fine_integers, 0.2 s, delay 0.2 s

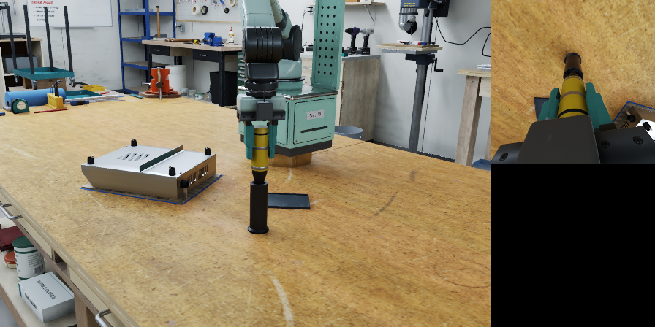R 436 379 941, 0 0 -100, 87 -50 0, 36. Camera 1094 1133 1217, -61 -74 -29, -78 63 1
43593,37863,94092,-27164,-15766,53,3628

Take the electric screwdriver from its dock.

43583,37919,99245,-27160,-15758,31,2628
